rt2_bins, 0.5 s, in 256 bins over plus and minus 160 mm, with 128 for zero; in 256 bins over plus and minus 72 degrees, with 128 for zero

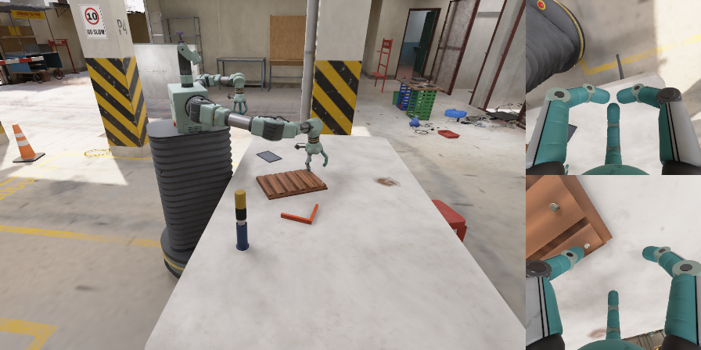R 612 -359 45, 18 9 -98, 88 43 21, 90, tips 0 -53 146, 46 26 147, -46 26 147. L 415 339 170, 0 0 -100, 31 95 0, 12, tips 0 14 132, 12 -7 132, -12 -7 132. Base. Camera -172 -1520 702, 33 82 -47, 93 -38 0

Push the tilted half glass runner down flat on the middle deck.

0 128 128 128 128 128 128 94 128 129 128 128 128 128 128 128 128 128 128 128 128 128 128 233 128 128 128 128 128 128 128 128 128 128 128 128
